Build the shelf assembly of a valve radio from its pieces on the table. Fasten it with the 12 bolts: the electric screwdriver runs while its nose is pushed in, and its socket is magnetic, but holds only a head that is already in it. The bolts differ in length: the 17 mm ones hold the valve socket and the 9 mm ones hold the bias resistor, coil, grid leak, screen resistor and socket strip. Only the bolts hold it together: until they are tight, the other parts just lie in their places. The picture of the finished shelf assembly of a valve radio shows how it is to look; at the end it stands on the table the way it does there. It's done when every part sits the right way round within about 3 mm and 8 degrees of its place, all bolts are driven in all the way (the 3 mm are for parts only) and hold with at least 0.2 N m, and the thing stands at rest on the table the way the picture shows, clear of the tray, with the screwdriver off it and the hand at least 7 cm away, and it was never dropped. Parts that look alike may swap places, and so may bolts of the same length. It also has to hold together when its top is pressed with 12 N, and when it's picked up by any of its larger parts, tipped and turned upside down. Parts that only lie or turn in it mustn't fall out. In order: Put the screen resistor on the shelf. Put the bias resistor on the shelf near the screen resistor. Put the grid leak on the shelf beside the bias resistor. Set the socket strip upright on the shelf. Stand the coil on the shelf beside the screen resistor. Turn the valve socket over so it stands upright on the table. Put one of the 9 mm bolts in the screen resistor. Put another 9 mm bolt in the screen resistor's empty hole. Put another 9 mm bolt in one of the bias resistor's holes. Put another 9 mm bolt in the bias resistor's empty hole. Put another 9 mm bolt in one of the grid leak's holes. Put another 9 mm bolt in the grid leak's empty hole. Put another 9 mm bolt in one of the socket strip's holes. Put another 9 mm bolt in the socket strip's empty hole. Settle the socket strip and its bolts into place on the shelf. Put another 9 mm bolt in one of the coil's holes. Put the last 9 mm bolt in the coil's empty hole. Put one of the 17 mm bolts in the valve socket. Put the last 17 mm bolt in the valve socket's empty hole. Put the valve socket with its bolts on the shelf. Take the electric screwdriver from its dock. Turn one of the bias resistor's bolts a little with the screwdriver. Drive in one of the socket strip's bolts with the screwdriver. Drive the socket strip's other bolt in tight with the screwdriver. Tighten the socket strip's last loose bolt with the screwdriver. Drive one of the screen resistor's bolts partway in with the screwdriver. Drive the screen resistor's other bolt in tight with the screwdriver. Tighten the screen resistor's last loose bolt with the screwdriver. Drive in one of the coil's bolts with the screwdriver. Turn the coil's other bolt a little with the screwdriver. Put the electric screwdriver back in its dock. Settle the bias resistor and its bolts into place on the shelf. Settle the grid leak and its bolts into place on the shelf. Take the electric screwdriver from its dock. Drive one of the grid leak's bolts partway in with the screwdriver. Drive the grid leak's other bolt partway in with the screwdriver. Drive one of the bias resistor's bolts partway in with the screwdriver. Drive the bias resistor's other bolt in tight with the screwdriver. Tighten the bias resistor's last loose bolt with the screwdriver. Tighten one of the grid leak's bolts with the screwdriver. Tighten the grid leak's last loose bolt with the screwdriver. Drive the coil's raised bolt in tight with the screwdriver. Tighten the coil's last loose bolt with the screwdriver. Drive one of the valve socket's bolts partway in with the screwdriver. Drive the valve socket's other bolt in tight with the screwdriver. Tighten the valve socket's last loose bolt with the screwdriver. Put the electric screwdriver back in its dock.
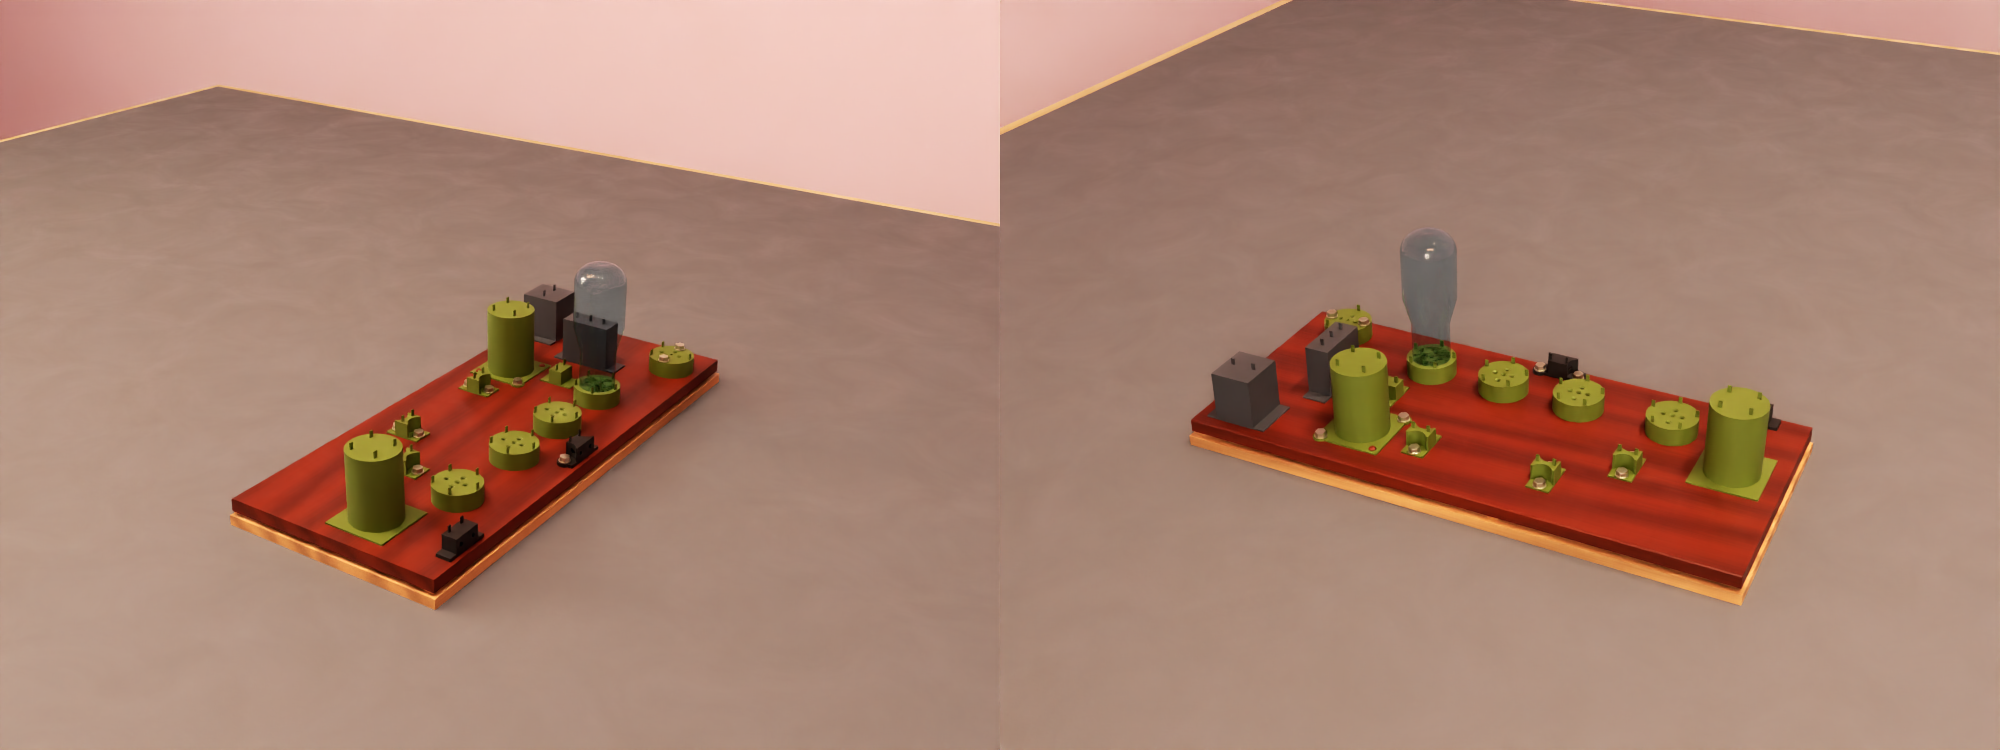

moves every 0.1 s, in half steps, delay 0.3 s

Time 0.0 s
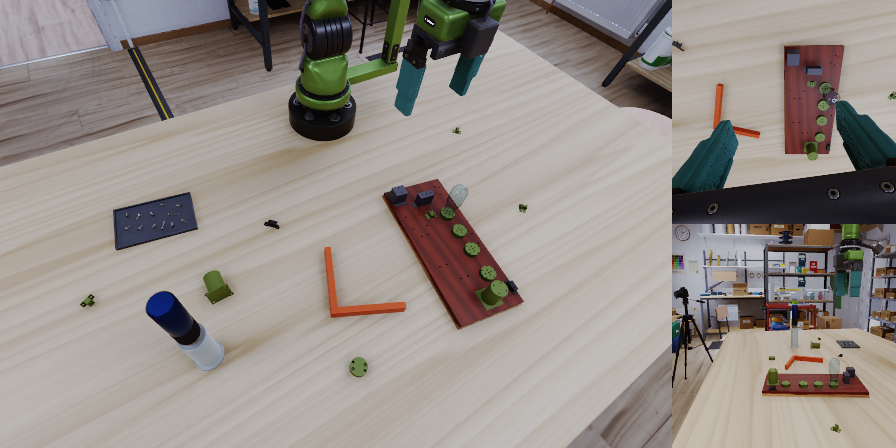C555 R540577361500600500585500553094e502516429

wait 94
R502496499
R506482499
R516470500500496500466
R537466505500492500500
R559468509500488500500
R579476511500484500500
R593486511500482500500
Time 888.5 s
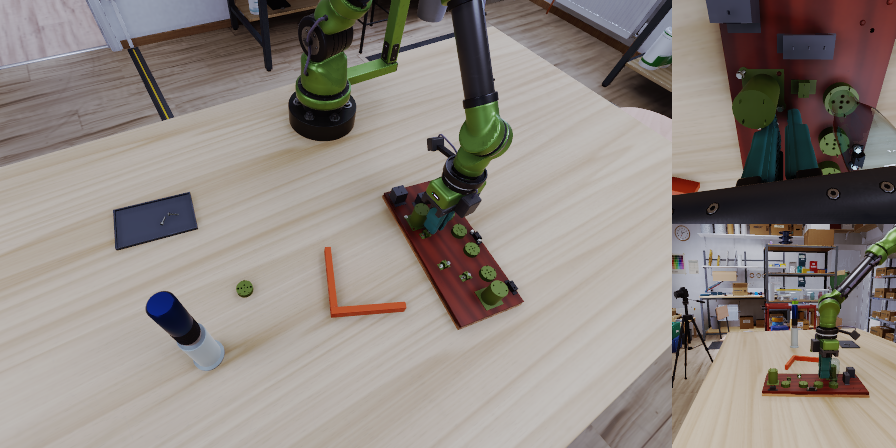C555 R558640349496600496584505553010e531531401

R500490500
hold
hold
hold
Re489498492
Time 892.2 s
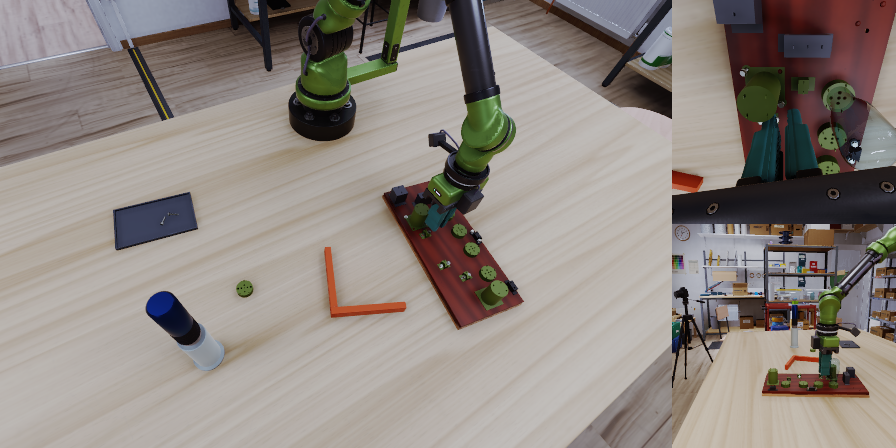C555 R558637349496600496584505553010e529529402

R448470467504548500500
R440476465504556500500
R436480467503558501500
R435484469503558501500
R435488472502558499500
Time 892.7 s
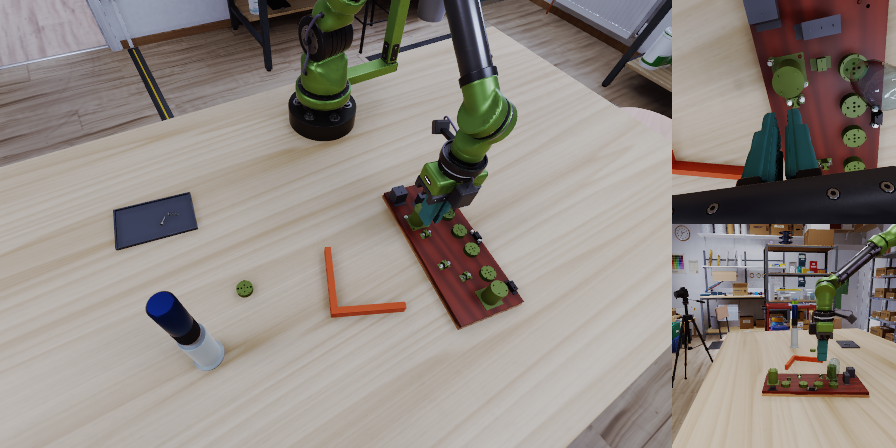C555 R550628344495600499595505531010e525527403

R434490475502558499500
R433492477502556499500
R432494480504556498500
R430496481504558498500
R430496484502558499500
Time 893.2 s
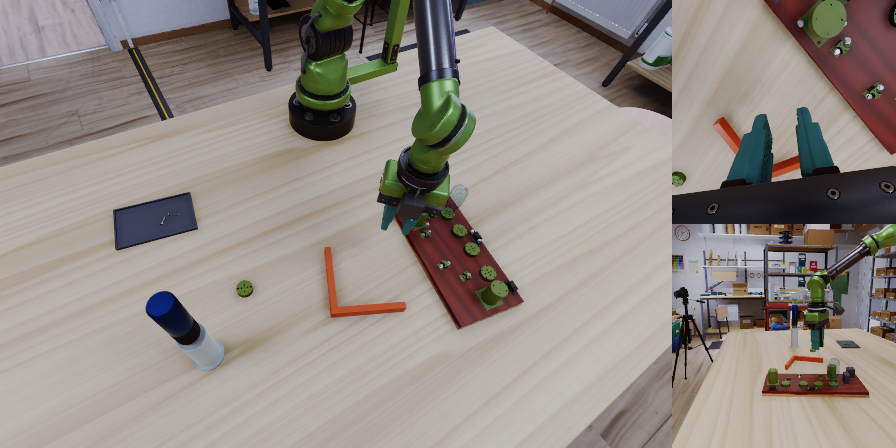C555 R533624336497600504597504477026e521527400

R430498484501558497500
R430498484501556497500
R428500485501556497500
R426498486501558497500
R425496488501558497500
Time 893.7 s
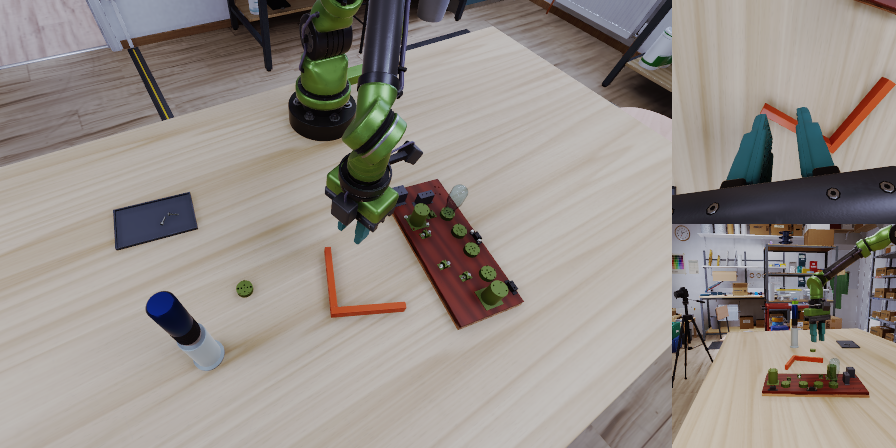C555 R514622332502600506571503430026e517528396

R425498493501556497500
R426502497499556498500
R426502502499558498500
R427504504499558498500
R427504504499556498500
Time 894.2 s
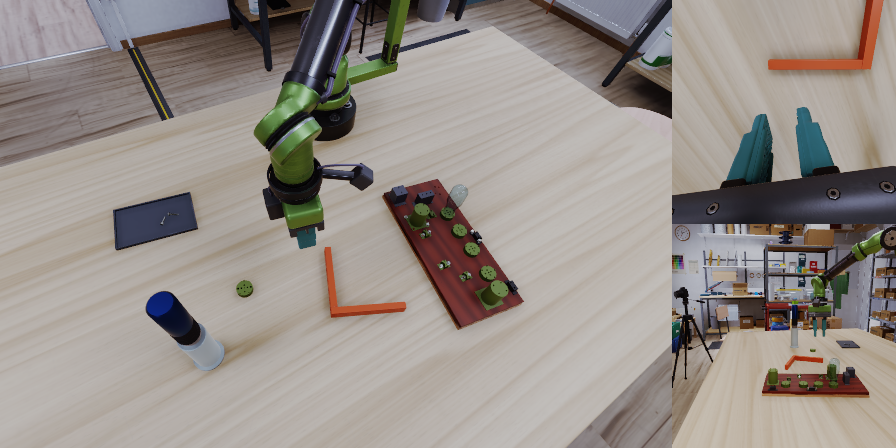C555 R494622328508600505525503403026e512530391

R428504505498556496500
R427504508498556496500
R426508511499556498500
R427510512497556499500
R430512513497556499500
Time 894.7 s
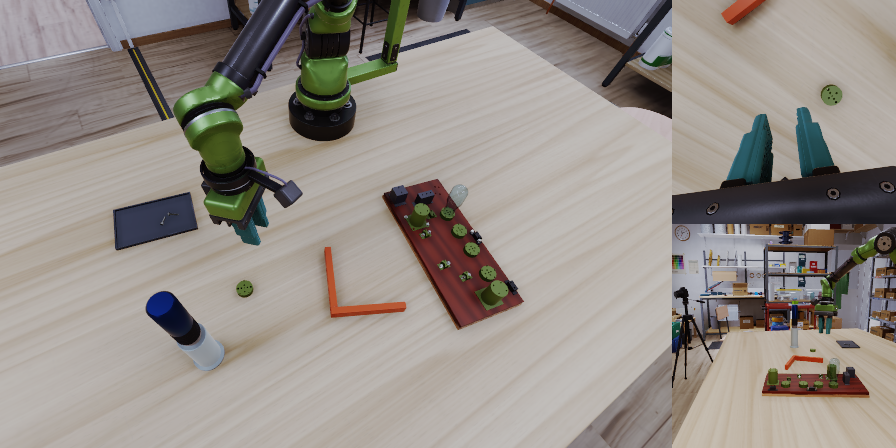C555 R474623329511599499471502404026e507531388

R428514514497556499500
R426518515497556499500
R426524520497554499500
R428528523497554499500
R429532525496554502500
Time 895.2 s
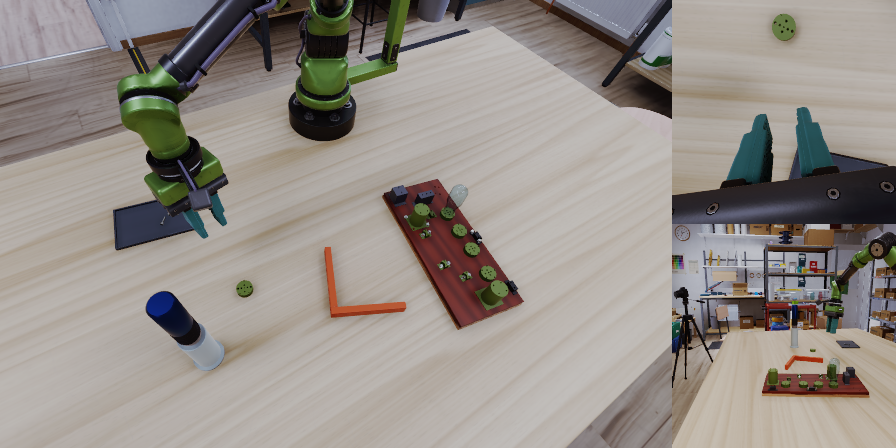C555 R454626333510599491426502433026e501534383

R432534526496552502500
R440534524498546501500
R450534521498538501500e482530476
R461532517498530501500
R472528515498522501500
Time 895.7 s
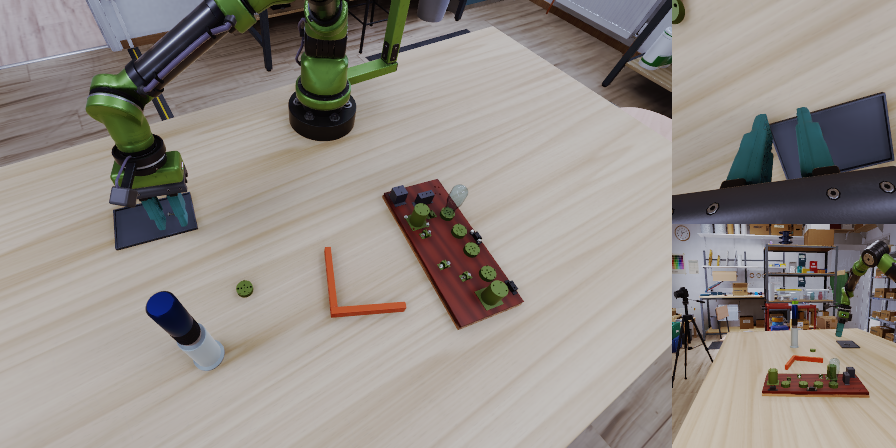C555 R434634339504599485403500478026e494541377

R482520510498514501500
R491516505
R496508502500502500500
hold
R500500500
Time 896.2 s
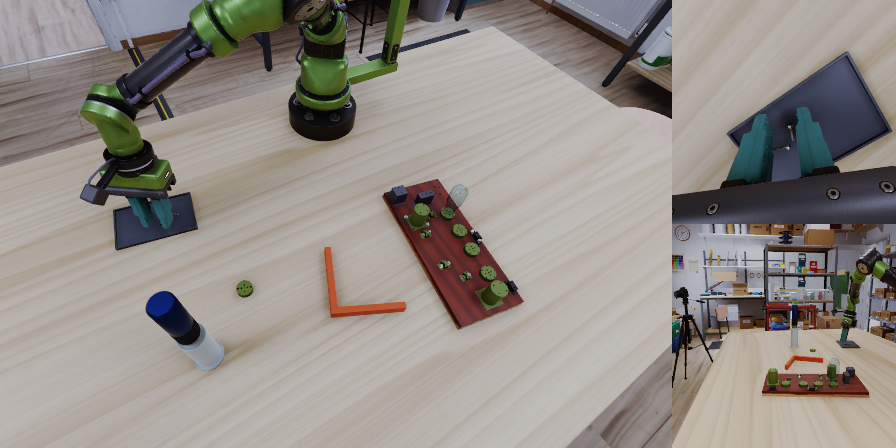C555 R425641344500598483400500504026e490547373

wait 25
R500500500500500500484
hold
hold
hold
hold
hold
